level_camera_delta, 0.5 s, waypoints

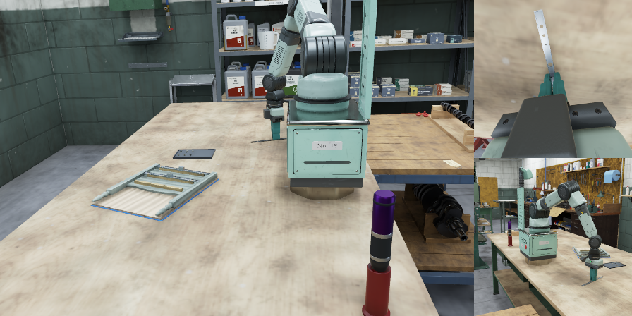R 136 507 1693, 0 100 -1, -20 1 98, 7. Camera 1284, -2 33 94, 100 5 0

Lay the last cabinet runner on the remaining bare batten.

R481459483500506500497
